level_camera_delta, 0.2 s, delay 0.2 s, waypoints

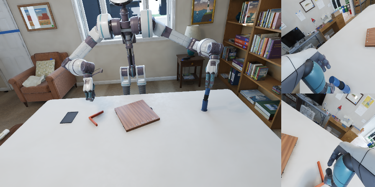R -416 585 1004, 0 100 0, -3 0 -100, 0, tips 24 43 133, 27 73 135, 9 54 93. L 445 526 1011, -2 100 -1, 29 1 96, 52, tips 21 -22 153, 33 -94 154, 8 -94 154. Base. Camera 760, -4 49 87, 100 9 0

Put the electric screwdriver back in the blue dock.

done
